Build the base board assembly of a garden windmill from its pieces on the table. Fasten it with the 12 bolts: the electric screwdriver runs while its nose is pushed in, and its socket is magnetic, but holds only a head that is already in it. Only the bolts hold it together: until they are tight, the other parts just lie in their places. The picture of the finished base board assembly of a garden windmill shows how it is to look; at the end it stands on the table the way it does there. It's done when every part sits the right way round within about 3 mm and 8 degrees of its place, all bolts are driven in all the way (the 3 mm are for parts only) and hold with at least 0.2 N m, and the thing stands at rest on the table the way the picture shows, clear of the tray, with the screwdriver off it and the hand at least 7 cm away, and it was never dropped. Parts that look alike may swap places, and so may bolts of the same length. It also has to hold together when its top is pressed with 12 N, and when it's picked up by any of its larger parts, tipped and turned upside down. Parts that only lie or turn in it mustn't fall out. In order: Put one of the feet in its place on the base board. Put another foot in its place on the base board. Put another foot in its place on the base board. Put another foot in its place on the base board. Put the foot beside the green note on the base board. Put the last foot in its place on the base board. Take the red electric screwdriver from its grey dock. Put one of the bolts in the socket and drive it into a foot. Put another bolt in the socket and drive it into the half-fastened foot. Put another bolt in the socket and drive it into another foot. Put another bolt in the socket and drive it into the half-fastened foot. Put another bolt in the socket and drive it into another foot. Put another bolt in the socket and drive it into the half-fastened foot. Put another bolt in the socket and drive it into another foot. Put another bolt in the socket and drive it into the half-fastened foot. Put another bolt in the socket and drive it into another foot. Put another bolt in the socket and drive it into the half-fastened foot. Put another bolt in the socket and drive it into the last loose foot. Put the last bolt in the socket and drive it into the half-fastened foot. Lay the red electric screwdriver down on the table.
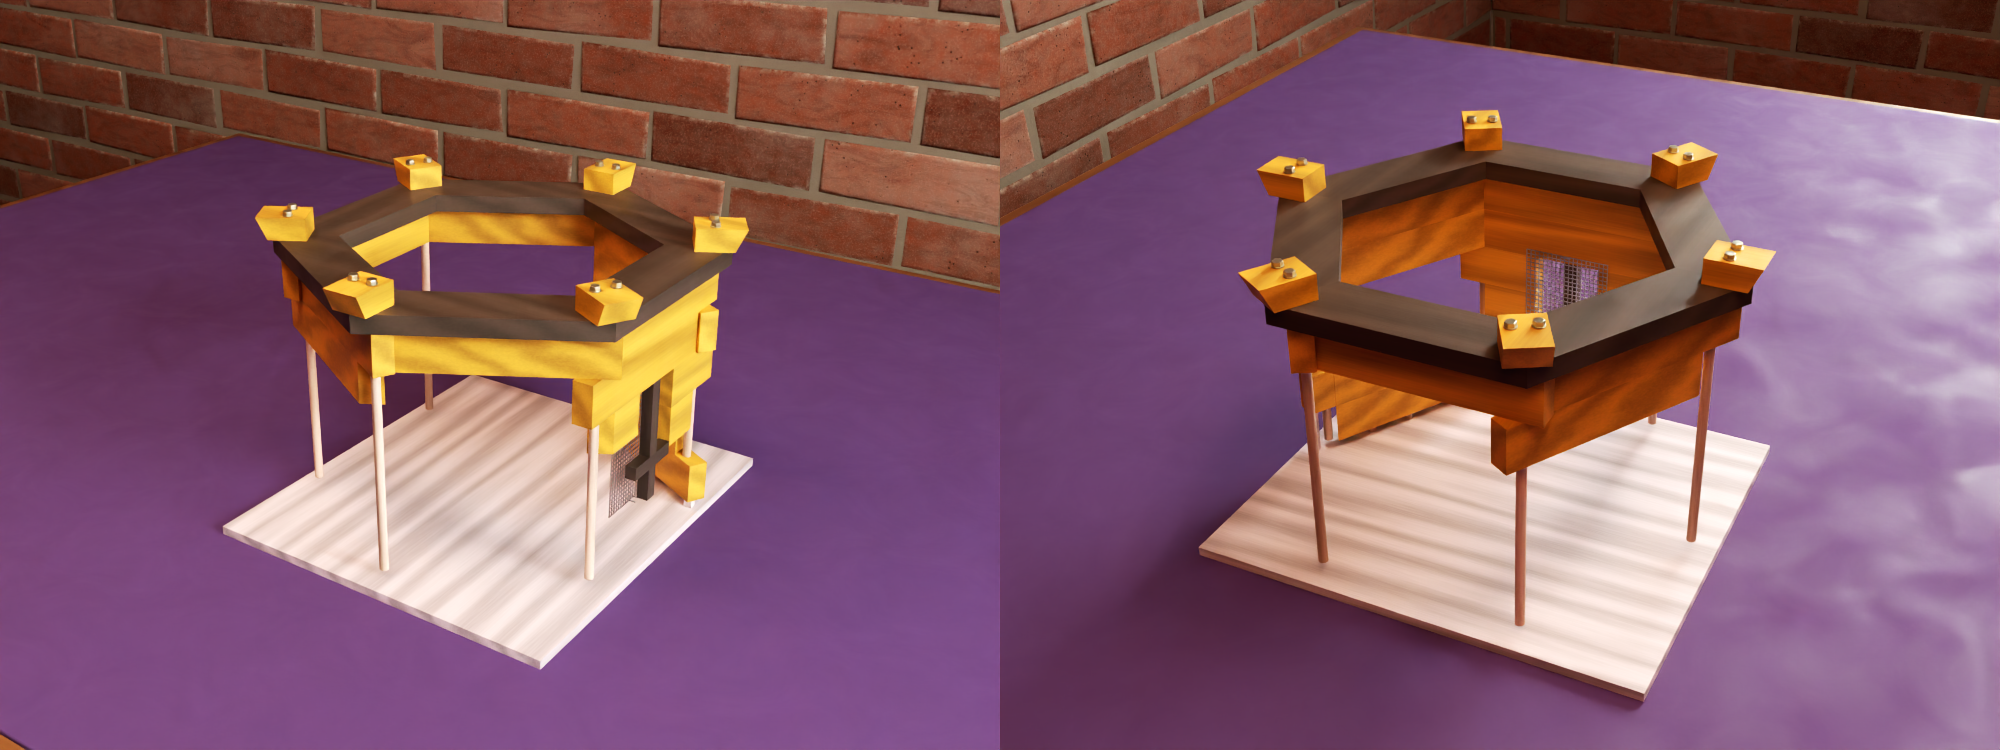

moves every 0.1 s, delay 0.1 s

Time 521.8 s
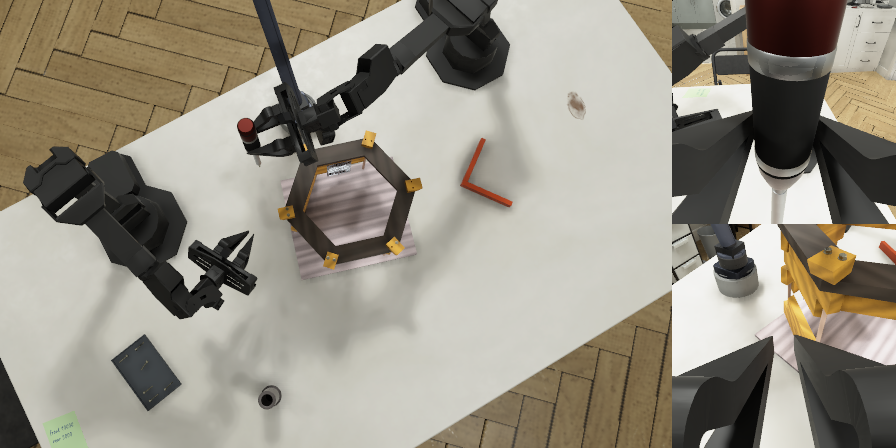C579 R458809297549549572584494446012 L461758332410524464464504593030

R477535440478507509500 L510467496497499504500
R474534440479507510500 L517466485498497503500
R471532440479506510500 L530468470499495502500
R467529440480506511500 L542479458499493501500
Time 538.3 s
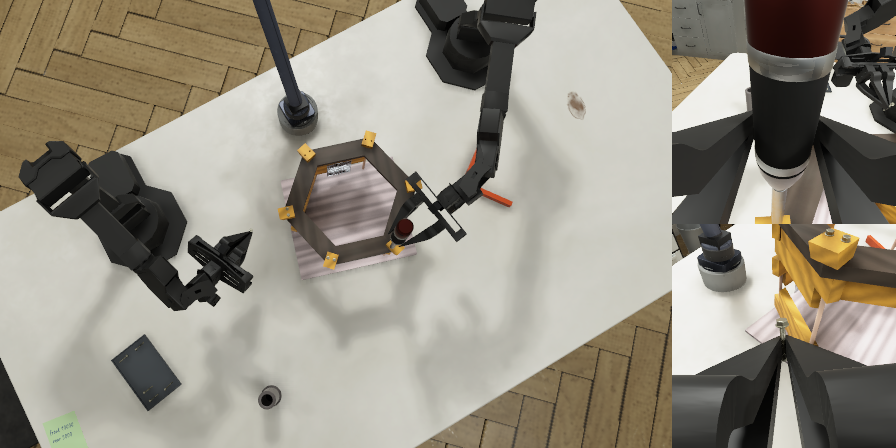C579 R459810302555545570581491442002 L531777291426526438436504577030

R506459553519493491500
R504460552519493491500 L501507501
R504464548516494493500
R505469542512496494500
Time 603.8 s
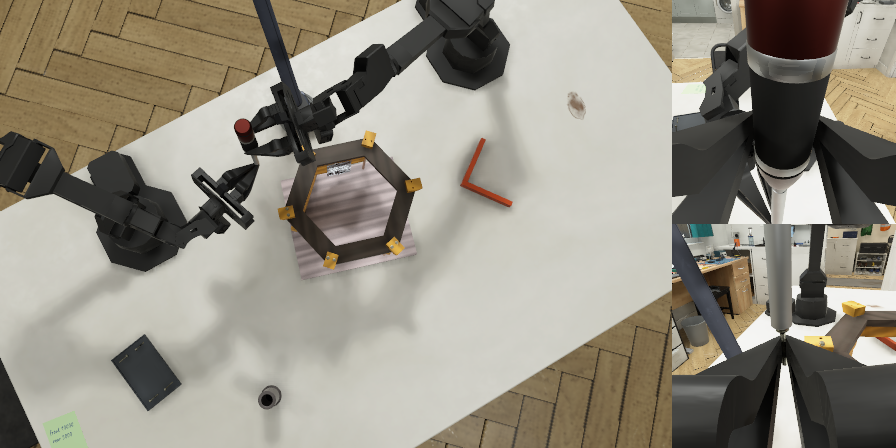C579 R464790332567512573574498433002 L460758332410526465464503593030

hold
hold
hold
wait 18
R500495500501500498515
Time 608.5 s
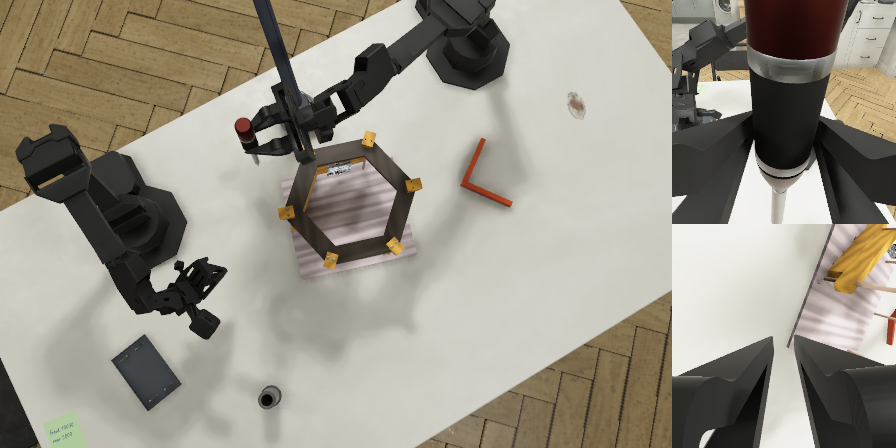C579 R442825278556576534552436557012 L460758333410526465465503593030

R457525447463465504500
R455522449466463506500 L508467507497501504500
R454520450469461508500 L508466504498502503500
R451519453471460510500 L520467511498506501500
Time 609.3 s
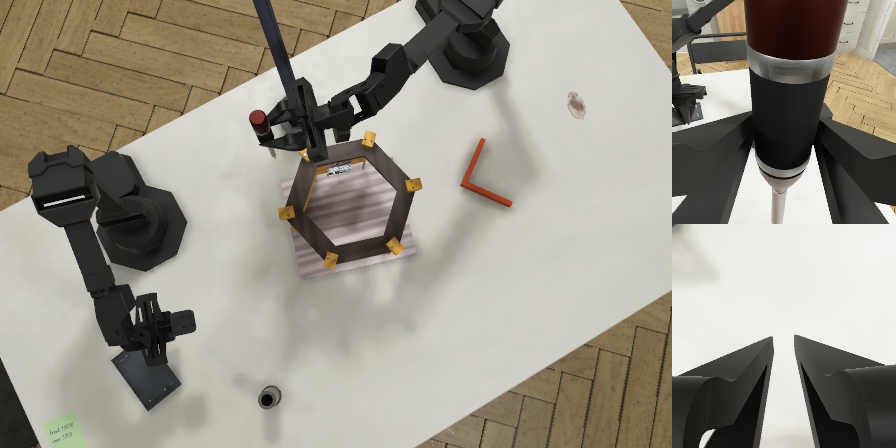C579 R411841251522597510475495597012 L469759337407530477478505597030

R449514469487463513500 L540497527499510506500
R458514476491470511500 L530498519
R468514484494478508500 L522495513499503505500
R479512489496486505500 L516491510
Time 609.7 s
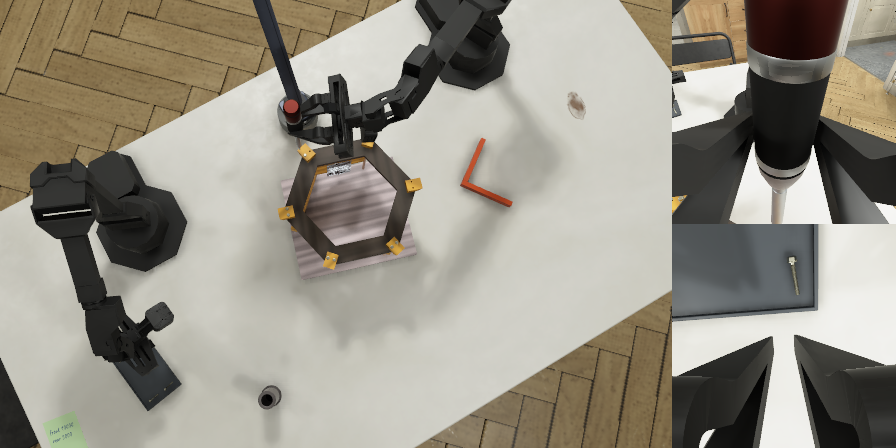C579 R395847243506600504438501578012 L481765343405529488488504599030

R487510493498492503500 L512488509
R492509497499496502500 L510486508
R494507498 L509484507
R496506498499499501500 L509483506
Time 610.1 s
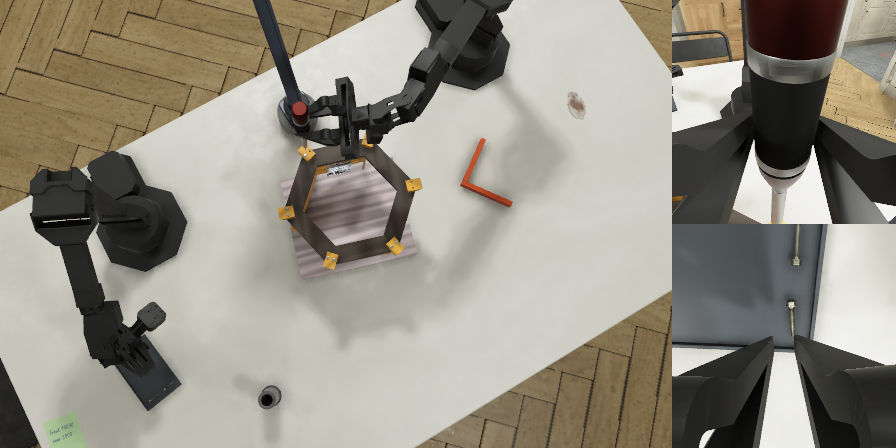C579 R391850241502600502430500572012 L484768344405529489489503599030

R497505498 L508482506497499504500
R498504499
R498502499 L506479507
hold
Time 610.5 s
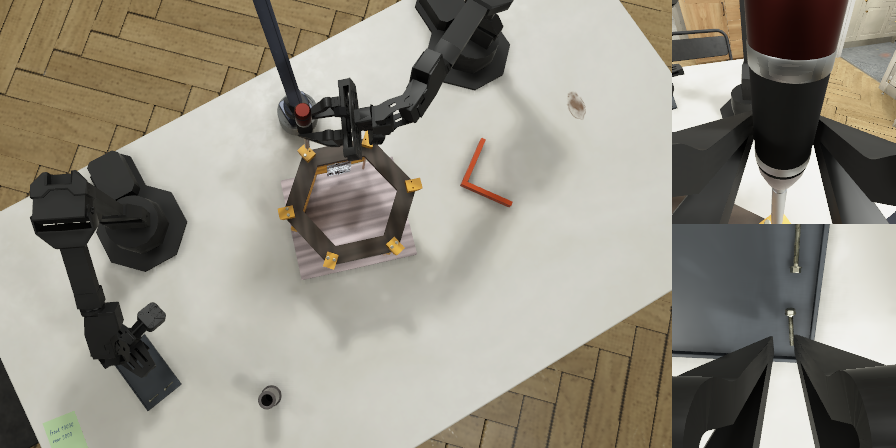C579 R391852241501600502430500571012 L485770344405529488489503599030

hold
hold
hold
hold
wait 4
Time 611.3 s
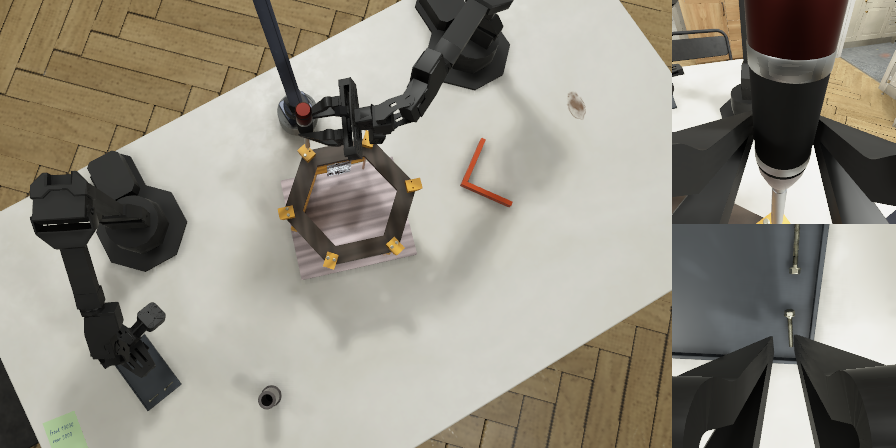C579 R390852241501600502430500571012 L485770344405529488489503599030

hold
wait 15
R499501499
R499503498 L505479504
R498506499
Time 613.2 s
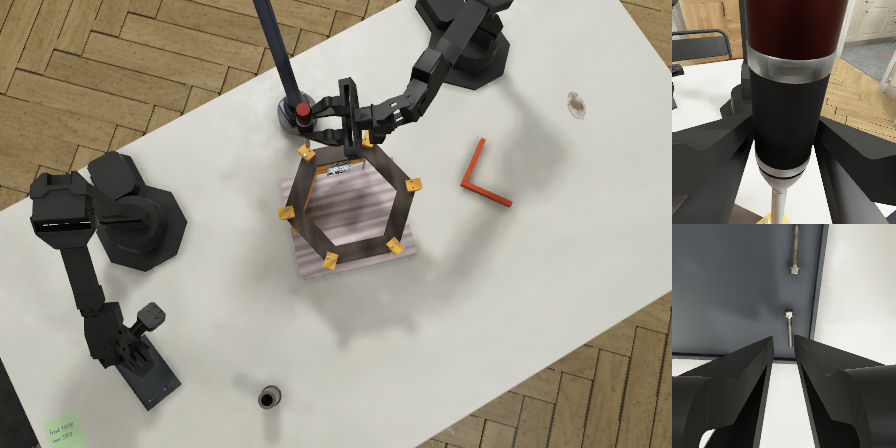C579 R390852241501600502430500571012 L485770344405529488489503599030

R497507499 L506480503
R497507500 L506481503
R498507500
R499506500 L505482504
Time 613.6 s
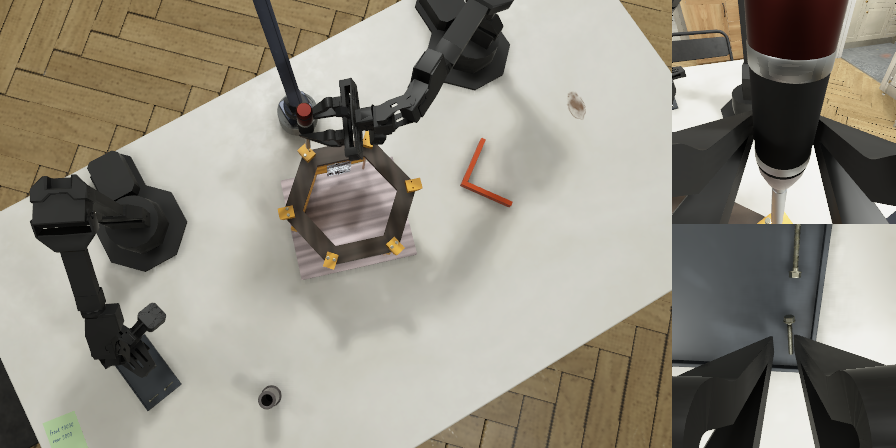C579 R390854241501600502430500571012 L485770344405528488489503599030

R500506500 L505482505
R500505499
R500505499 L505482505
R500505499 L504483505
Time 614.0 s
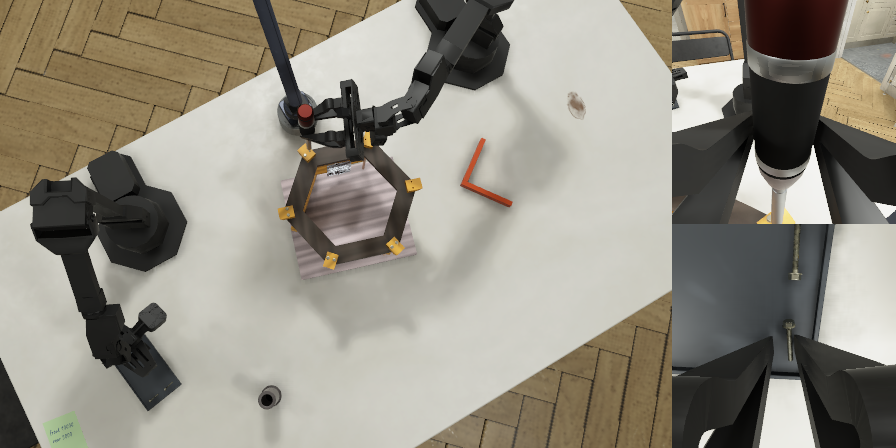C579 R390856241501600502430500571012 L486771343405528488488504599030

L504483505
L504484505
L503484505
hold
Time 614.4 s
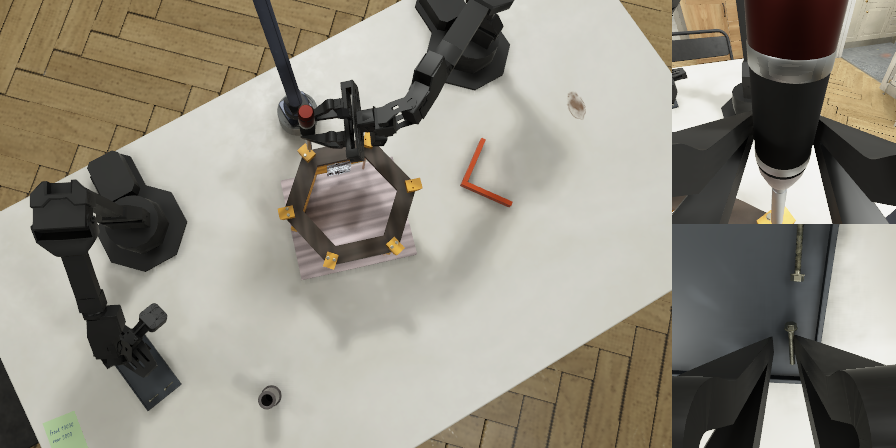C579 R390857240501600501430500571012 L486771343405528488489504599030

hold
hold
hold
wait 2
R499501500500500500497 L501483504498500502500
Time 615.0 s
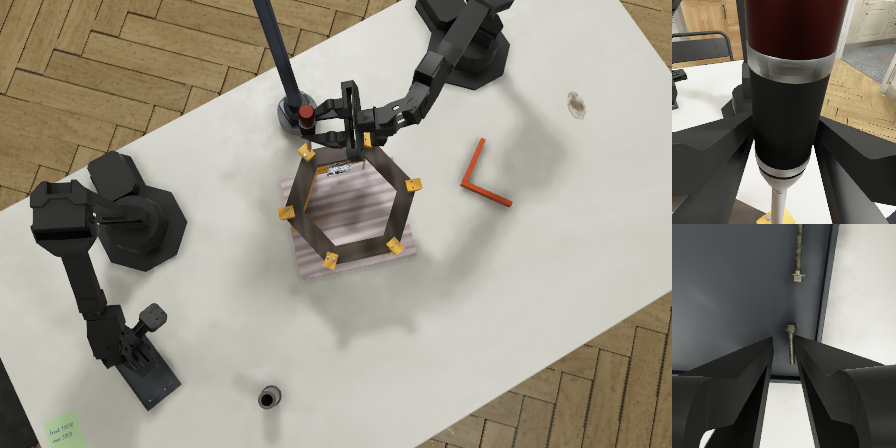C579 R390857240501600501430500571012 L486771343405528488489504599030

L499483502
R499500501500500500497 L497481502499501501500
L496477502
R499500501500500500497 L494477502498501502500
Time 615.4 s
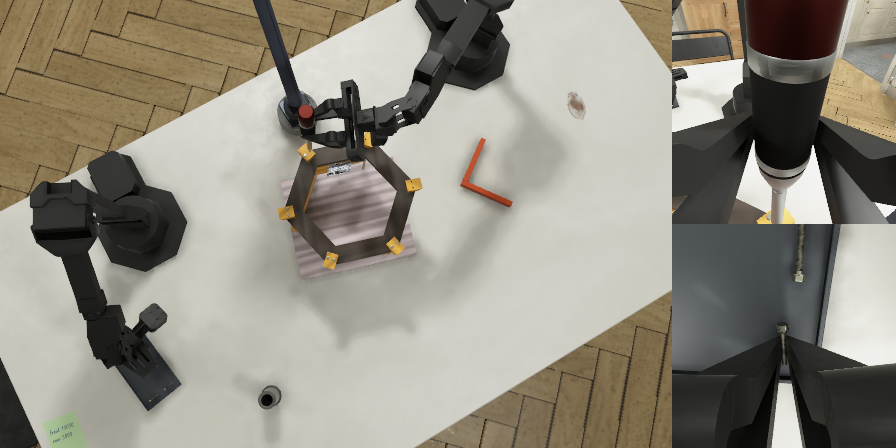C579 R390857240501600501430500571003 L486770343405528488488503599030

L492478501
L493482500
R499500501500500500505 L495488501499500502500
R499495499499500500500 L499488502498499503500
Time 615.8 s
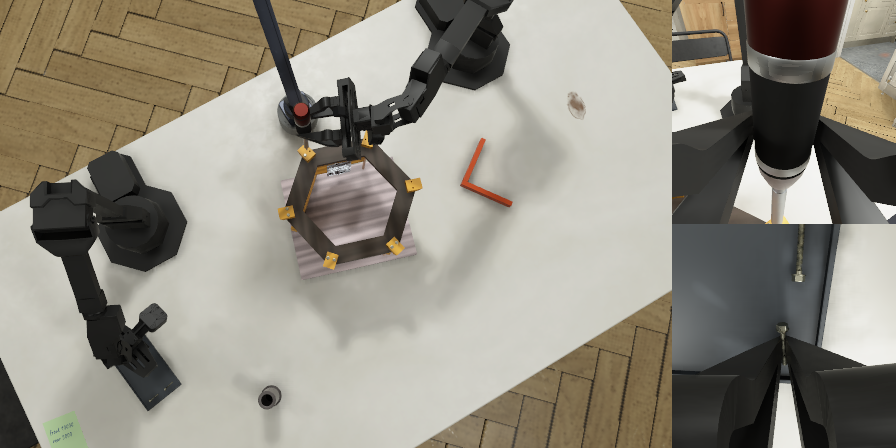C579 R390857240501600501430500571002 L484768343405529489489503599030

R500487496498500500500 L504482504497499504500
R500478494497500500500 L507480506
R501471493 L508480507
R501470492 L509479506
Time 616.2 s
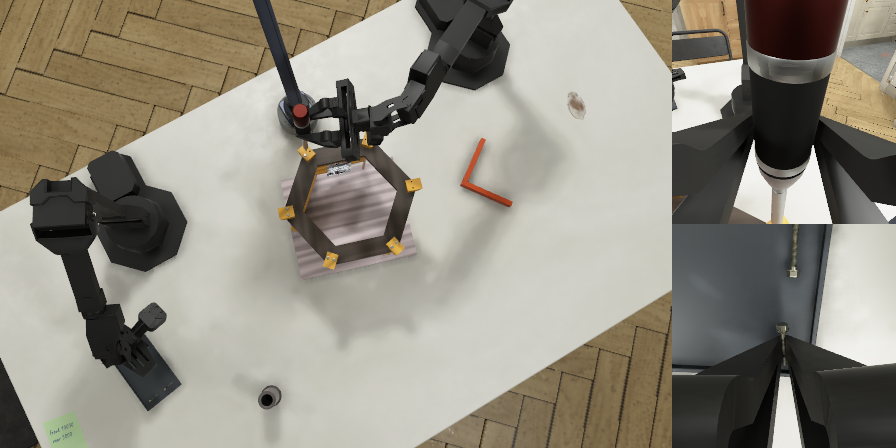C579 R390855241501600502430499571002 L484769343405529489489503599030

R501475493
R502480494
hold
L504478507
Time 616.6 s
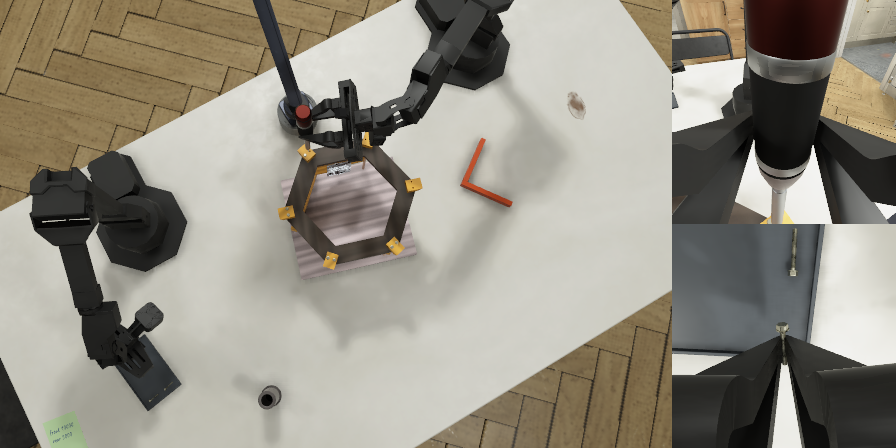C579 R390849241501600502430500571002 L485770343405529488488503599030

hold
R501491493
hold
hold
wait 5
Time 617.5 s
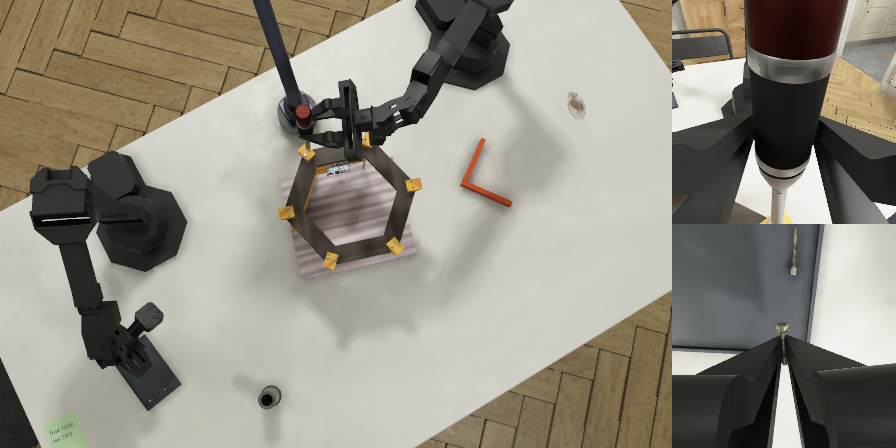C579 R390849241501600501430500571002 L485770343405529488489503599030

hold
hold
hold
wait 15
L504478507
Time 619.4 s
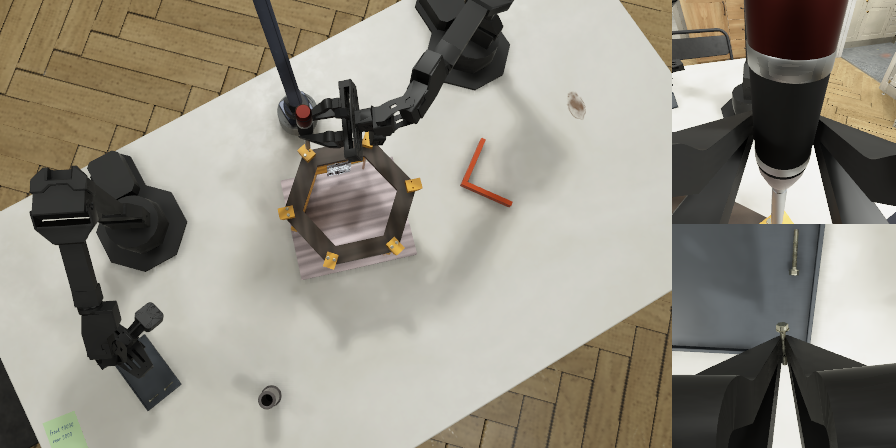C579 R390849241501600501430500571002 L485770343405529488489503599030

L504479507
L505480507
L506480507
L506480507
hold
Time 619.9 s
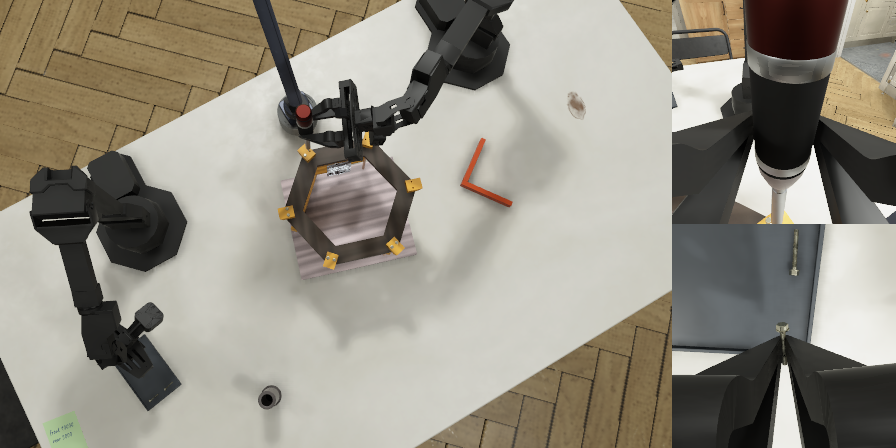C579 R390849241501600501430500571002 L485770343405529488489503599030

L505479506
L505479506
L505480506
L505481505
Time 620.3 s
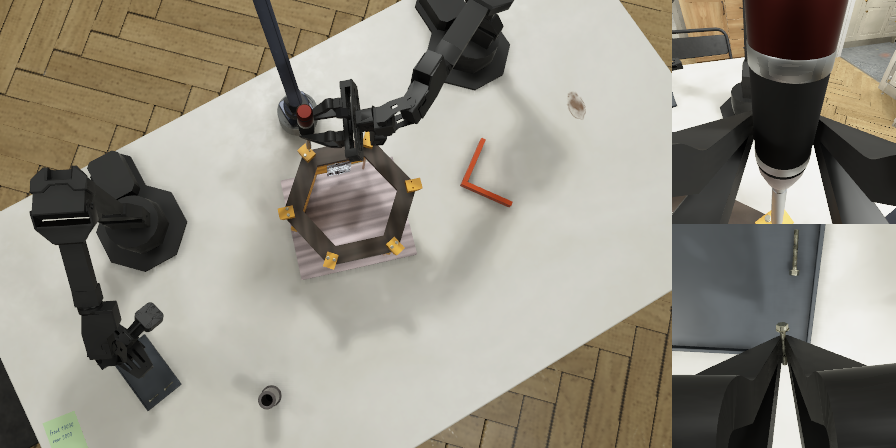C579 R390849240501600501430500571002 L485771344405529489489503599030

L504482505
L504483505
L504483505
L504484504497499504500
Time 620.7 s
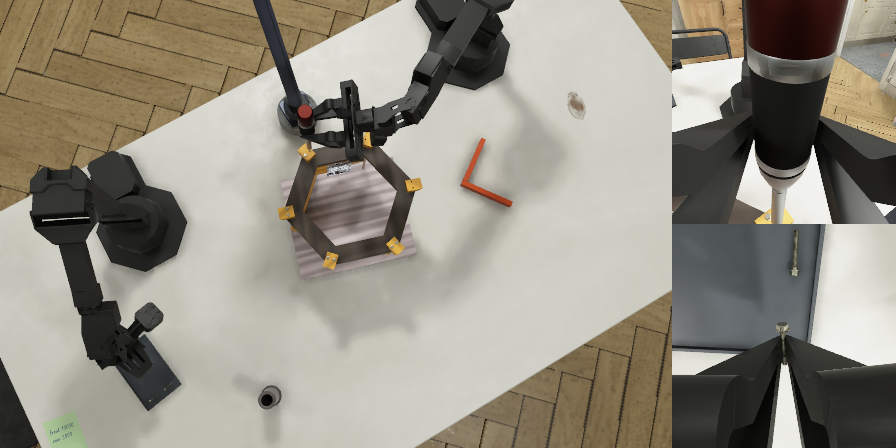C579 R390849240501600501430500571002 L486772344405529489489503599030

hold
hold
hold
hold
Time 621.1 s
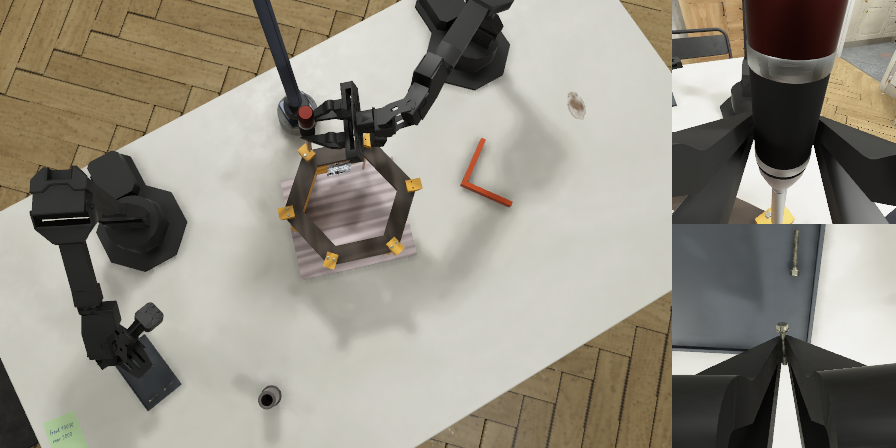C579 R390849240501600501430500571002 L486773344405528488489503599030

hold
L503480505
L503483504
L503485504
L503486505
L503486504
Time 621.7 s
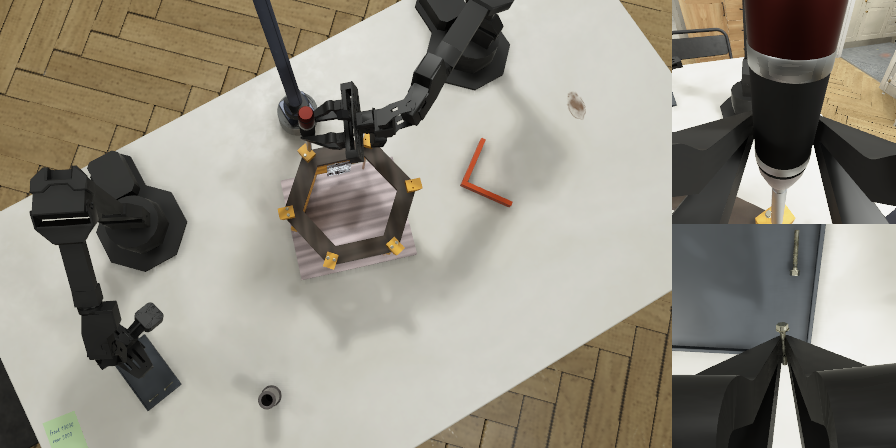C579 R390849240501600501430500571002 L486774344405528488489504599030

L503486504
L503485504
L503485504
L503484504
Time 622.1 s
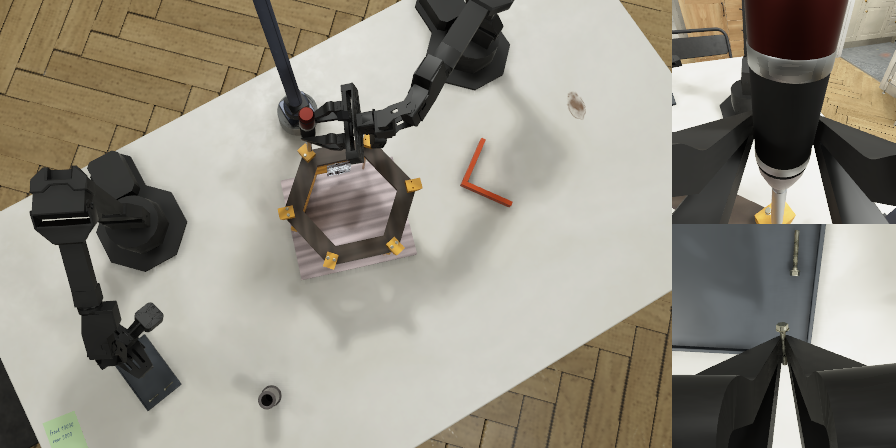C579 R390849240501600501430500571002 L486775344405528488489504599030

hold
hold
hold
hold
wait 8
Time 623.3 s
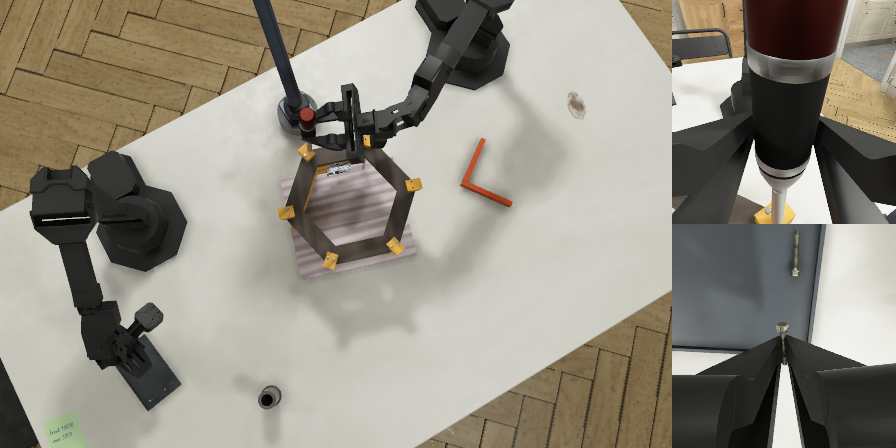C579 R390848240501600501430500571002 L486775344405528488489503599030

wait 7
R503489496498501499500
R509480498498505498500
R519473502500512495500 L503485504
R535470508502523491500 L502489503498500502500
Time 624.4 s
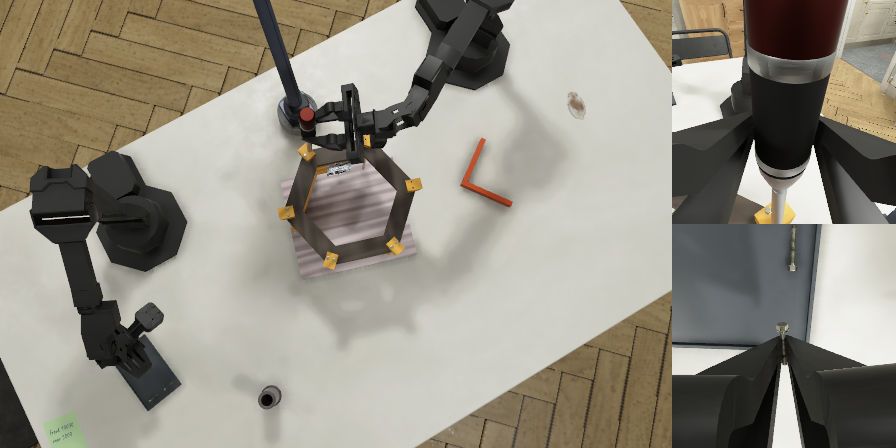C579 R391847241502600502432500573002 L486775344405528488489503599030

R547473517507531489500 L502493502499500502500
R553478525511536488500 L501497501500500501500
R554481530515536488500 L501501500500500500500
R553483533517536489500 L501505500500500499500
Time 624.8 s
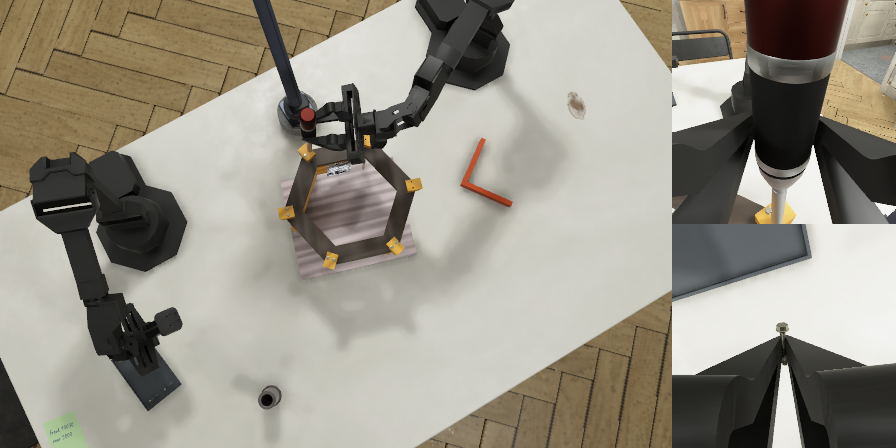C579 R405841248515598510463497593002 L486775344405527488488503599030

R553483536520536490500 L501508500
R552482538522535492500 L501509500500500498500
R551479539524535494500 L501509500
R548475541526533495500 L501509500501500498500
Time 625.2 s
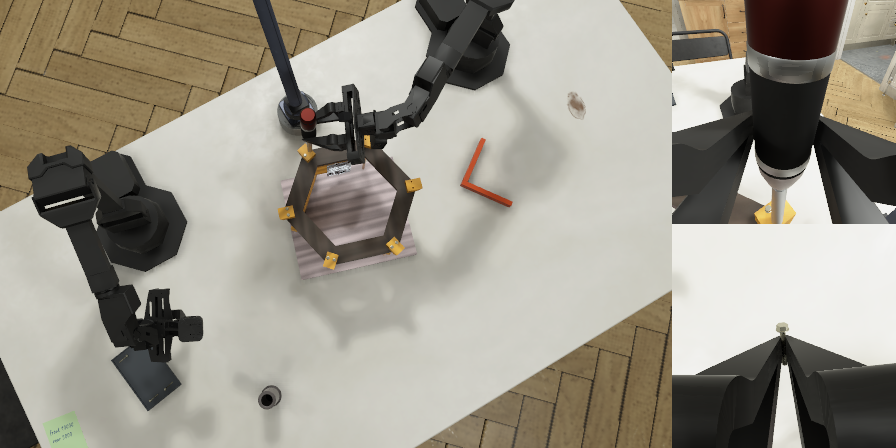C579 R421837259531593522503475597002 L486776344405527488489503599030

R547473543527532497500
R545473544529530498500 L501509500
R544474545531529500500
R540474547533527502500
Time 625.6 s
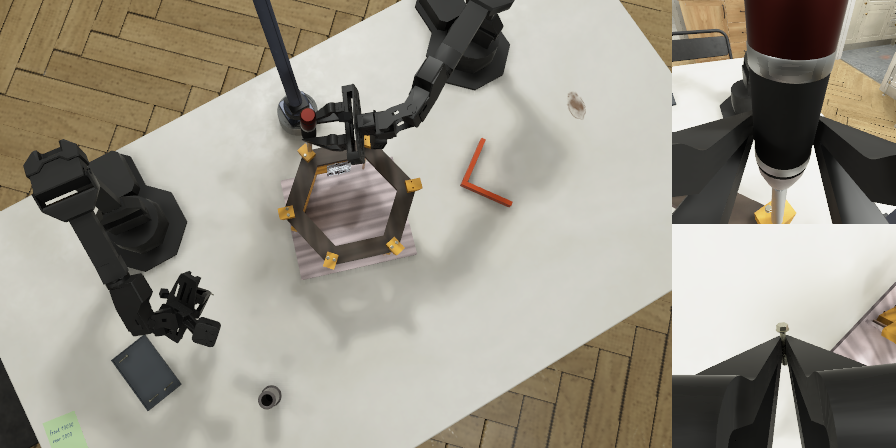C579 R436830272543582537537447576002 L486776344405527488489504599030

R536472548535526504500
R533468548537524506500
R530465548538522508500
R526463549539520510500 L501509500
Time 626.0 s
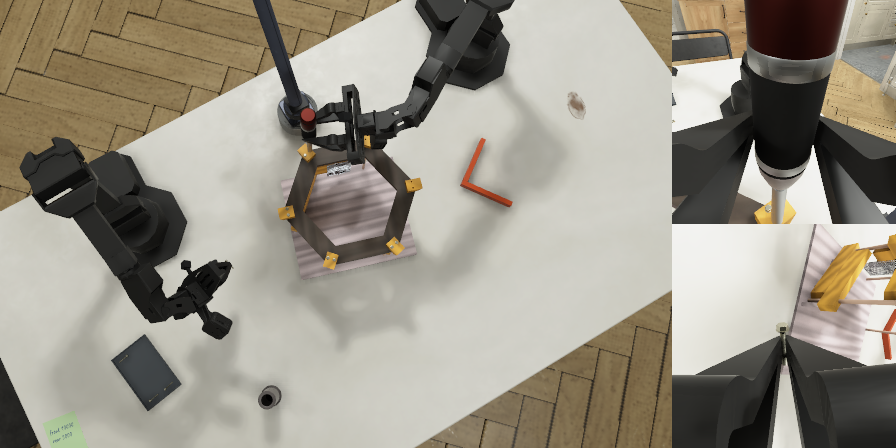C579 R448822286552567553560427534002 L486777344405527488489504599030

R522462550540518512500
R520460552541515515500
R518458553542513517500
R516457554542510518500
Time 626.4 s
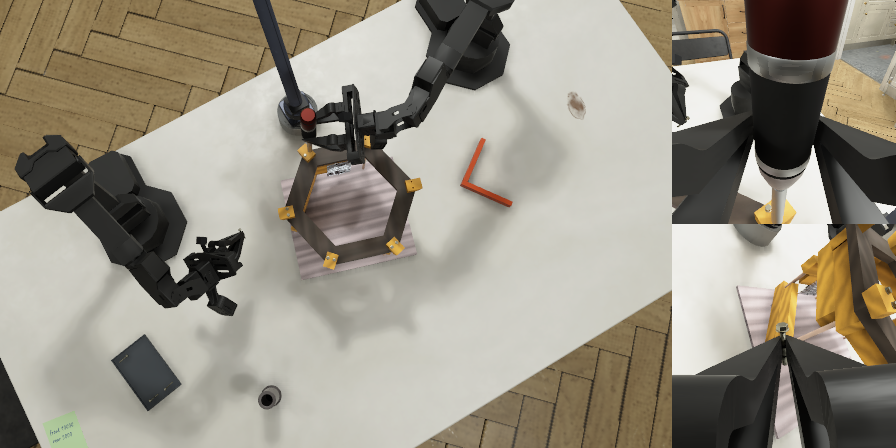C579 R455811302555548568575435485002 L486777344404527488489504599030

R514456553542508520500
R512455551541504521500
R511456547538502520500
R510461542531500516500
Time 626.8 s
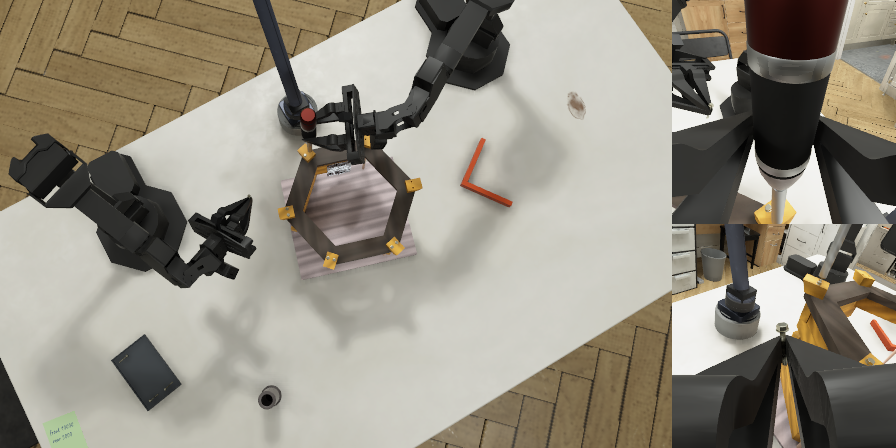C579 R460799318553526581584472454002 L486777344404527488489504599030

R510467535522500511500
R509474528513500505500
R509479520
L501509500
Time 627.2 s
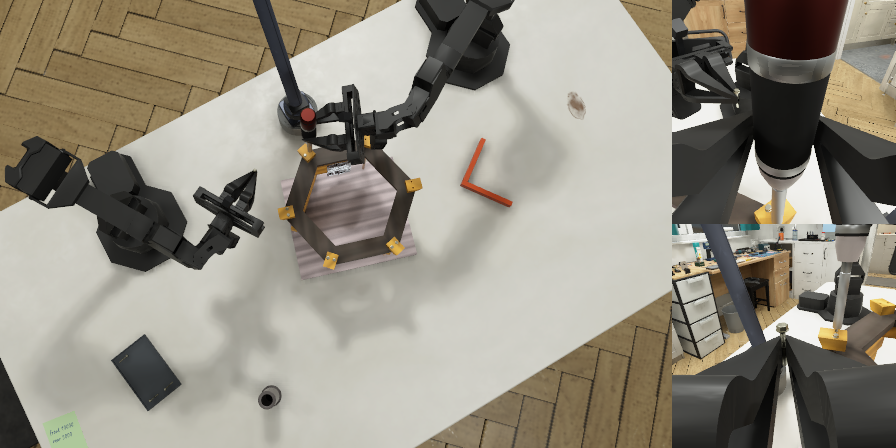C579 R463791329550513586587498450002 L486777344405527488489504599030

hold
hold
hold
hold
